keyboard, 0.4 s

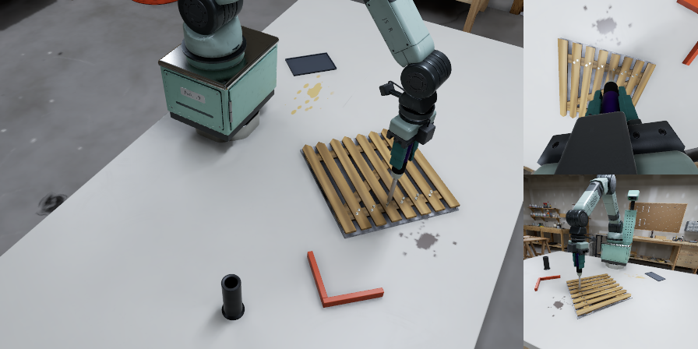R 312 781 802, 0 100 1, -75 1 -66, 29. Camera 958, 0 72 69, 100 0 0

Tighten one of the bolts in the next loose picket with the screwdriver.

> r4 s1 x29
